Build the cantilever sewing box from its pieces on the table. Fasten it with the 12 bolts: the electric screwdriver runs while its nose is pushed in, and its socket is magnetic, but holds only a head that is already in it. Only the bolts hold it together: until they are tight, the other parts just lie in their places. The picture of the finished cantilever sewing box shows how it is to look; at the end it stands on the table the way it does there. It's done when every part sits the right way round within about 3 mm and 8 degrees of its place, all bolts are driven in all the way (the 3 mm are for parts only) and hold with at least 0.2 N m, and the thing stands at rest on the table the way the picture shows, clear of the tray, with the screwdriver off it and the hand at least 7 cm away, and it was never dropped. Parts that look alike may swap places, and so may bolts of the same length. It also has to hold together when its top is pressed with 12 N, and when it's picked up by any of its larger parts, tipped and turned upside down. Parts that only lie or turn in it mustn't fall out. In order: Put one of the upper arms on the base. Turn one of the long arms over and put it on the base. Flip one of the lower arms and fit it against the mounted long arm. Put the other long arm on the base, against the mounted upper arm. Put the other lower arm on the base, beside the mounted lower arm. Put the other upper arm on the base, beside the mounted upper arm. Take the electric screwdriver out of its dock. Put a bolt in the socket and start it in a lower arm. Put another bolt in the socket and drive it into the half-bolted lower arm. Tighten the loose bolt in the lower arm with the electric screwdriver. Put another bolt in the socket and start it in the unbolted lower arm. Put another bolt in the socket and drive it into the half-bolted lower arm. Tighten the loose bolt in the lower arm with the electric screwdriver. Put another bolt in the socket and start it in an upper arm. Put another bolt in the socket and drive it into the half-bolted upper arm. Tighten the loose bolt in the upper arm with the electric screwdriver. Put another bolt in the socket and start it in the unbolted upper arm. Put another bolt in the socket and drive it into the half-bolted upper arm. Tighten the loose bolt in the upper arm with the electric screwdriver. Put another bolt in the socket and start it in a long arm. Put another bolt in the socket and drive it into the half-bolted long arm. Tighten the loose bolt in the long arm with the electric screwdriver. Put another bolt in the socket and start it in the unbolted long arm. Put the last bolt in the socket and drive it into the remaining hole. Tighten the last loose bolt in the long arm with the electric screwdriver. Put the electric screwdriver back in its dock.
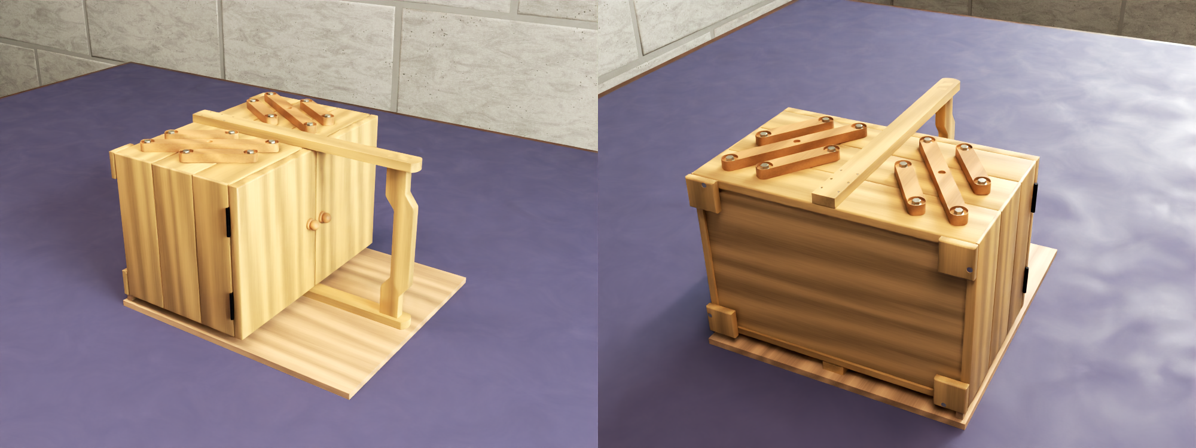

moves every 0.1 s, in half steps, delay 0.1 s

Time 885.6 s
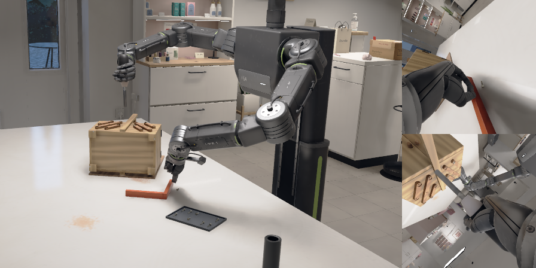C515 R424578713447517417585521451000t514541601i517546604m504530598r489539603l477539590e482544808 L482653650474597503494501400000t516464591i516457591m506463553r491464547l481465543e554587601

L504520499
L504516499
Rt505516492 L504512499
hold
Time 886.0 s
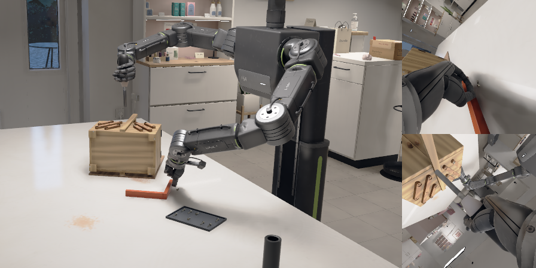C515 R424578713447517417585521451000t514541601i517546604m504530598r489539603l477539591e482544808 L482656650474597503494501400000t516464591i516457591m506463553r491464547l481465543e554588602

hold
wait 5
L503500500
L503504500
L503506500
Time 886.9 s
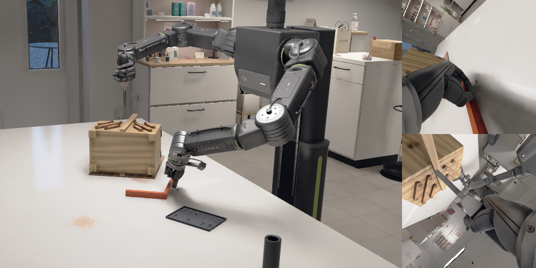C515 R424578713447517417585521451000t513541601i517546604m504530599r489539603l477539591e482544808 L482657650474597502494501400000t516464591i516457591m506463553r491464547l481465543e554589602

L501508499
L501510499
L503508500
L503506500
